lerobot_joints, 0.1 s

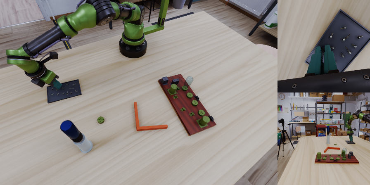R joints 50 60 -48 74 9 89 -70, 94 -468 28, -14 20 -97, 82 58 0, 9. Camera 622 -380 588, -45 34 -83, 52 85 7
{"j1.pos": 49.6, "j2.pos": 60.3, "j3.pos": -48.2, "j4.pos": 74.3, "j5.pos": 8.8, "j6.pos": 89.2, "j7.pos": -69.9, "grip.pos": 9}

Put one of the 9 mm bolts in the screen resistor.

{"j1.pos": 49.7, "j2.pos": 61.0, "j3.pos": -48.0, "j4.pos": 74.3, "j5.pos": 9.6, "j6.pos": 88.6, "j7.pos": -69.3, "grip.pos": 10}
